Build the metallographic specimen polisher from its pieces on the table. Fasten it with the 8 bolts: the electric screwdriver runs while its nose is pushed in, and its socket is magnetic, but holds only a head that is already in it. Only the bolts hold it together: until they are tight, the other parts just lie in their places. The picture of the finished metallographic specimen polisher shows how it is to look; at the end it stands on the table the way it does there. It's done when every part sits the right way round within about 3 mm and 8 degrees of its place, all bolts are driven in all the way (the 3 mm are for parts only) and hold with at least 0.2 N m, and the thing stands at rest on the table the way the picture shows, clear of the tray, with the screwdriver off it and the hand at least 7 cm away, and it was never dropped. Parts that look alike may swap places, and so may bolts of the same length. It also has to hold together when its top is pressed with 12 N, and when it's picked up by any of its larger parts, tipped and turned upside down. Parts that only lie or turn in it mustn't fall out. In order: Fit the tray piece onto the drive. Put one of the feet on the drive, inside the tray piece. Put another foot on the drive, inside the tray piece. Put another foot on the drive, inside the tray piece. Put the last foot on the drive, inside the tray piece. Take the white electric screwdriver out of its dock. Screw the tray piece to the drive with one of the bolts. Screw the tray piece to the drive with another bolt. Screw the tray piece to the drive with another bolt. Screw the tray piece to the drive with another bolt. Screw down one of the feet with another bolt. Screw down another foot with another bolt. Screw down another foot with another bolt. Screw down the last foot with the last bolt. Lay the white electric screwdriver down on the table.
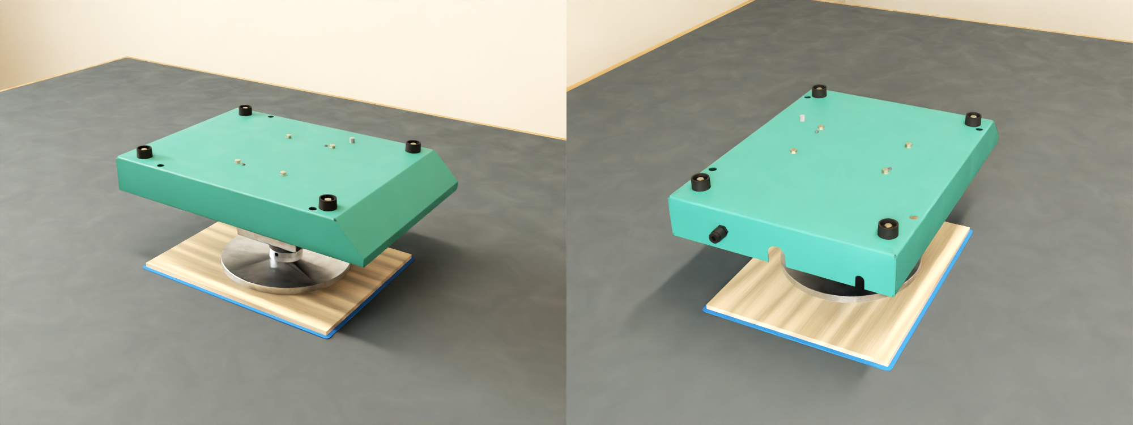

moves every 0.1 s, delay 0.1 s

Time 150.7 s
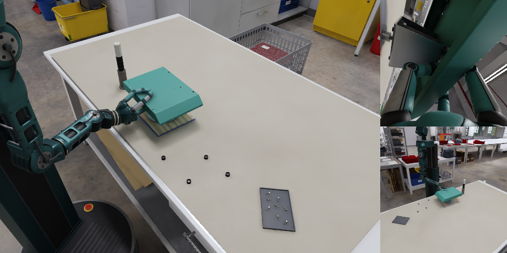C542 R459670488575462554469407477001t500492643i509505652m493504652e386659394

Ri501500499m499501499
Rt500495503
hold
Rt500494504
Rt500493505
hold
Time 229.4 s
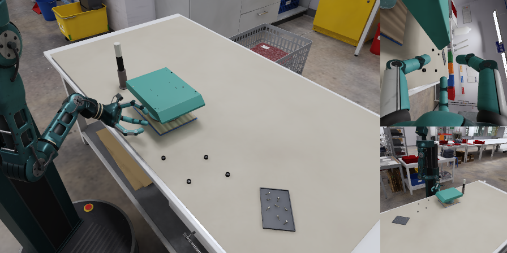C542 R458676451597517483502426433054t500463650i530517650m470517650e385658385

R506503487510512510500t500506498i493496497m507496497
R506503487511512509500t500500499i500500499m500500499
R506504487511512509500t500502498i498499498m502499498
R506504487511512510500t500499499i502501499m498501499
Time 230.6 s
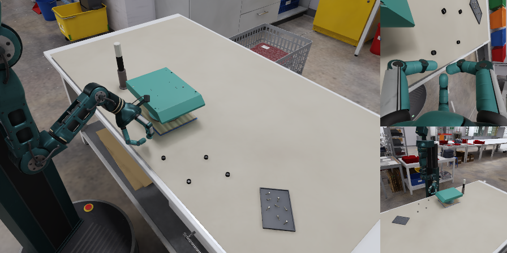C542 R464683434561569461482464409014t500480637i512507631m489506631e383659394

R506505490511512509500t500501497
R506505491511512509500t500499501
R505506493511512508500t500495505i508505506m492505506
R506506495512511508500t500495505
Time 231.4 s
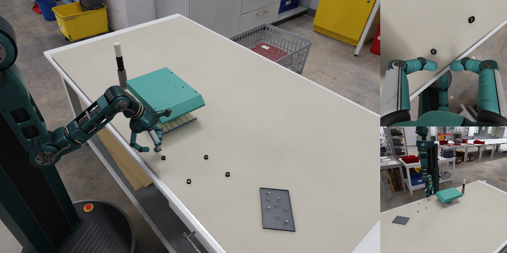C542 R469689429527593474456487411029t500477637i520511637m480512636e390659401

R509506502512511509500
R510506502512511509500
R510506504511510508500
R510506504510509507500
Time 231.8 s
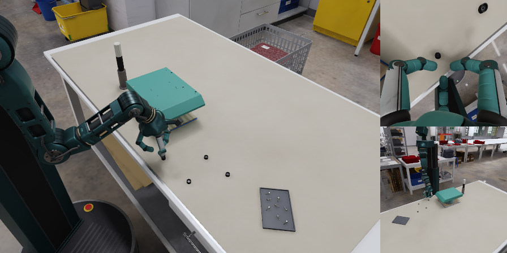C542 R472692430510599488443496418030t500477637i520511637m480512636e398659404

R508508504508507506500
R506510503507505505500
R503511502505504503500
R501510501
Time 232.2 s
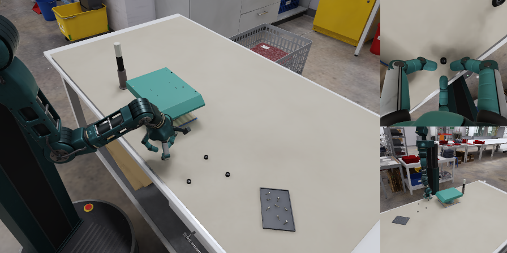C542 R476696432500600499435500424030t500477637i520511637m480512636e403658404

R500508500
R500506500500500500500
hold
hold
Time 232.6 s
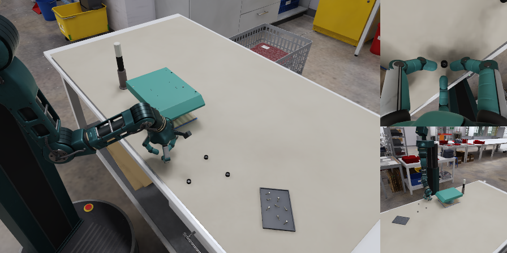C542 R476699432500600500434500425030t500477637i520511637m480512636e402658404

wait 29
R500501500
R500504499
R500507499
R500508499
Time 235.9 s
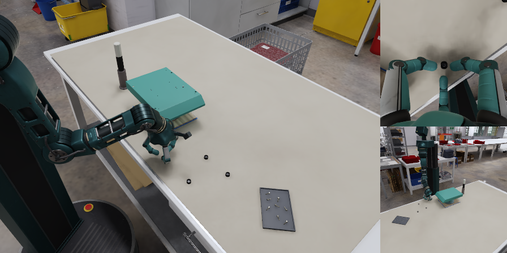C542 R476700432500600500434500425030t500477637i520511637m480512636e402658404

R500507499
R500506499
R500506500t500501500m501499500
R500505500
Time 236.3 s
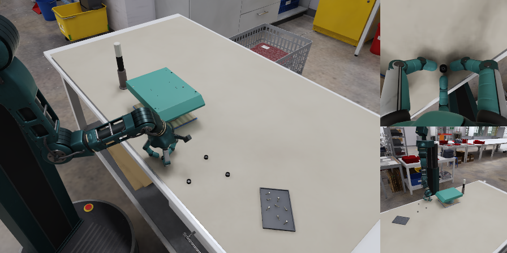C542 R476703432500600500434500425030t500477637i520511637m480512636e401659403

R500503500
R500502500
hold
Ri499500500
Rt500504500i496498500m504498500
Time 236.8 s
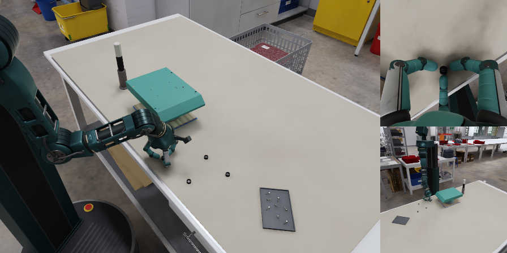C542 R476704432500600500434500425028t500478637i520511636m481511636e401659403

hold
Rt500504500i496498500m504498500
Rt500504500i496498500m504498500
Ri496498500m504498500
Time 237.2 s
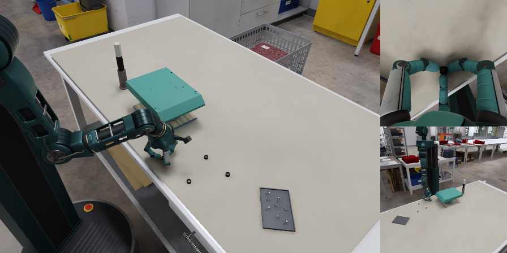C542 R476704432500600500434500425019t500482636i516509636m485509636e401659403

Rt500504500i496498500m504498500
Rt500504500i496498500m504498500
Rt500499500i499500500m501500500
Rt500501498i496498497m504498497
Rt500504496i493496494m507496494
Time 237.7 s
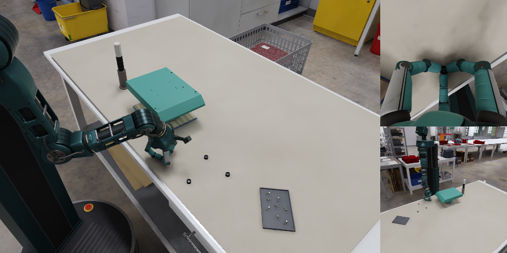C542 R476704432500600500434500425012t500485637i513507637m488507637e401659403

Rt500506496i492495494m508495494
Ri493496495m507496495
hold
hold
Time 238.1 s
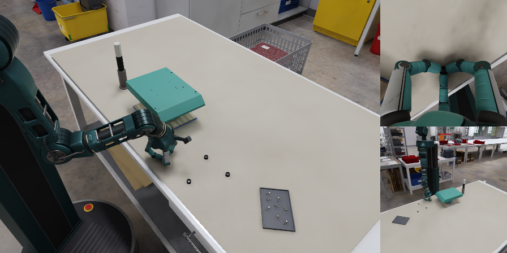C542 R476705432500600500434500425011t500486635i512507635m488507635e401659403

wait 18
Rm507495495
Rm507495495
Rm507495495
Rm507495495
Rm507495495
Rm507495495
Rm507495495
Rm507495495
Ri493495495m507495495
Ri493495495m507495495
Ri493495495m507495495
Ri493495495m507495495
Ri493495495m507495495
Ri493495495m507495495
Ri493495495m507495495
Ri493495495m507495495
Ri493495495m507495495
Ri494495495m507495495
R500499500i494495495m507495495
R500497500i494495495m507495495
R500494500i494495495m507495495
R500492500i494495495m507495495
R503488502i494495495m507495495
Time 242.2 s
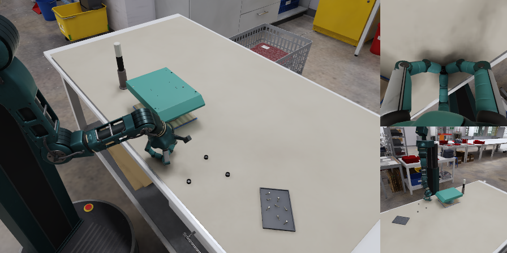C542 R475703432500600500434500425011t500486635i512507635m488507635e401659403

R506485504500499500500i494495495m507495495
R510483508500498500500i494495495m507495495
R515481513500497501500i494495495m507495495
R522478519500496501500i494495495m506495495
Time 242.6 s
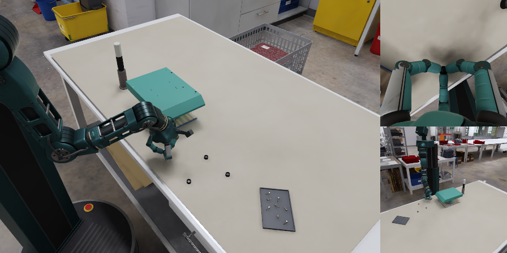C542 R478697434500600500435500424011t500486635i512507635m489507635e405658405

R528475523500495500500i494495495m506495495
R531473527500494500500i494495495m506495495
R530472530500493500500i494495495m506495495
R528470532500493500500i494495495m506495495
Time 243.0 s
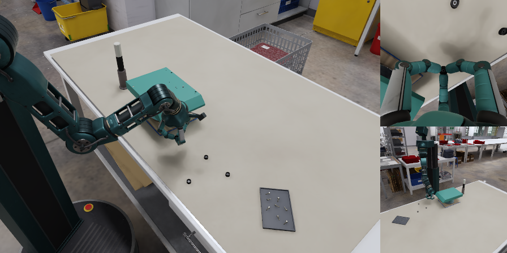C542 R489687443499600500441500419011t500486635i512507635m488507635e421653411

R526469533500493500500i494495495m506495495
R523471535501493500500i494495495m506495495
R519473538501494500500i494495495m506495495
R514476541500494500500i494495495m506495495
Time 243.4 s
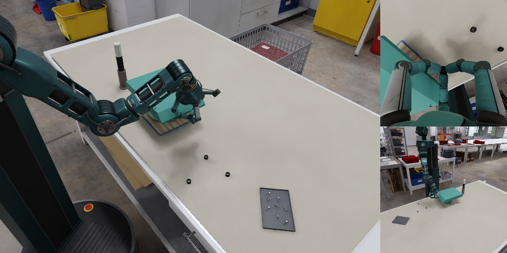C542 R501674458499600500450499413011t500486635i512507635m489507635e436642420

R510479543500494499500i494495495m506495495
R506484543501494499500i494495495m506495495
R502489543501494499500i494495495m506495495
R499495536501495499500i494495495m506495495
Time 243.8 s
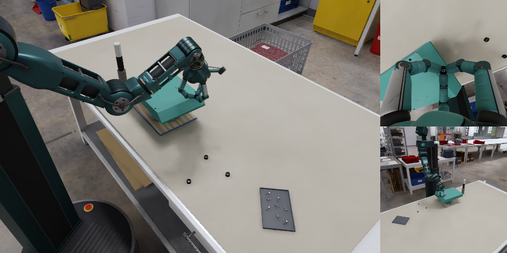C542 R505665476499600500458499409011t500486635i512507635m489507635e445631431

R498501528501497499500i494495495m506495495
R498507518500498500500i494495495m506495495
R499509510i494495495m506495495
R500509503i494495495m506495495
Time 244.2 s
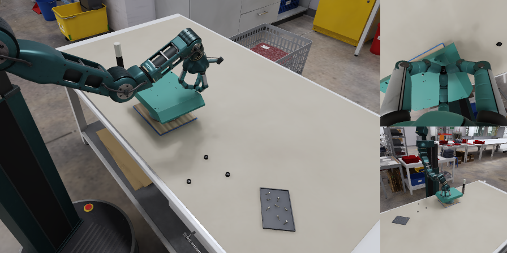C542 R505665489499600500464499407011t500486635i512507635m489507635e446626438

R500508500501500499500i494495495m506494495
Ri494495495m506494495
Ri494495495m506494495
R500500500i494495495m506494495
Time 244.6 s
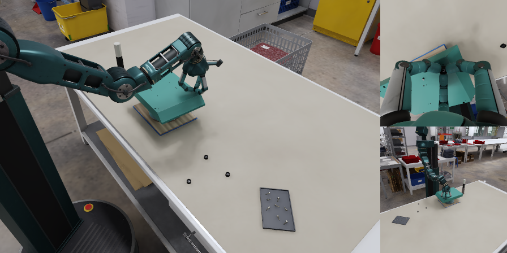C542 R505668490500600500464500407011t500486635i512507635m489507635e445626438

Ri494494495m506494495
Ri494494495m506494495
Ri494494495m506494495
Ri494494495m506494495
Ri494494495m506494495
Ri494494495m506494495
Ri494494495m506494495
Ri494494495m506494495
Ri494494495m506494495
Ri494494495m506494495
Ri494494495m506494495
Ri494494495m506494495
Ri494494495m506494495
Ri494494495m506494495
Ri494494495m506494495
Ri494494495m506494495
R500503500i494494495m506494495
R500507501i494494495m506494495
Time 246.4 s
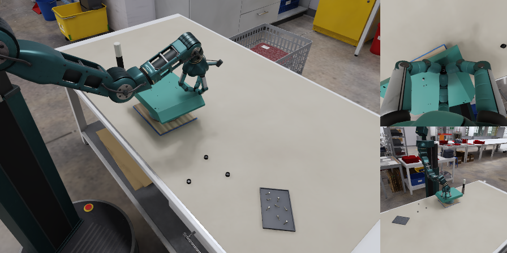C542 R505668490500600500464500407011t500486635i512507635m489507635e445627438

R500507501i494494495m506494495
R500505500i494494495m506494495
R500504500i494494495m506494495
R500503500i494494495m506494495
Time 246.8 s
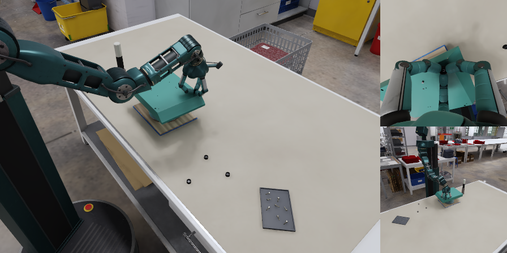C542 R505671490500600500464500407011t500486635i512507635m489507635e445627438

Ri494494495m506494495
Rt500504498i495495497m505495497
Rt500501499i498498499m502498499
Rt500499500i501500500m499500500
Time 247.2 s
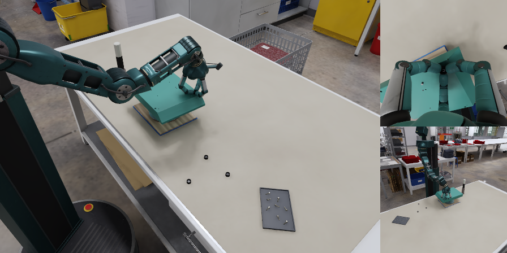C542 R505672490500600500464500407011t500486635i512507635m489507635e445627438

hold
Rt500498500i502501500m498501500
Rt500498500
Ri502501499m498501499
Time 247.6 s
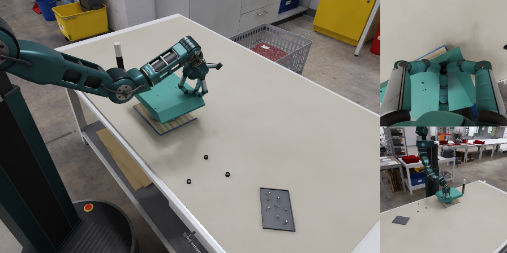C542 R505672490500600500464500407014t500484636i513508636m487507636e445627438

Ri502501500m498501500
Rt500498500i502501500m497501500
Rt500494501i505503501m494503501
hold
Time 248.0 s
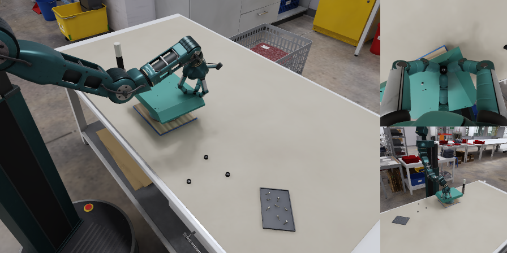C542 R505672490500600500464500407020t500481636i516509636m484509636e445627438

hold
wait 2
Rt500499500i502501500m499501500
R500496500
R500491500t500499500m498501500
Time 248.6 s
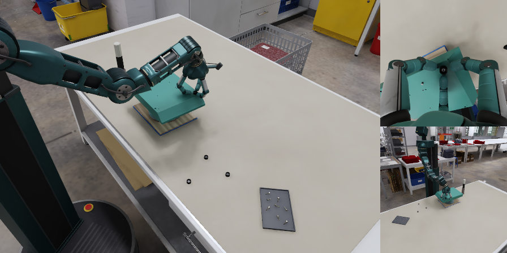C542 R505672490500600500464500407030t500476637i520512636m480512636e445627438

R500486500t500499500
R500484499t500499500
R500488500
hold
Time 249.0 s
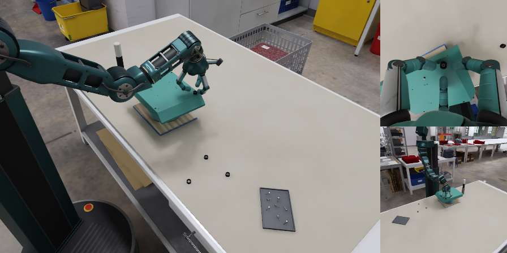C542 R505666490500600500464500407033t500475637i521512636m478513636e445626438

hold
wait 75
R500500499m501500500
R502500495500501500500
R504500489500502500500t500501500
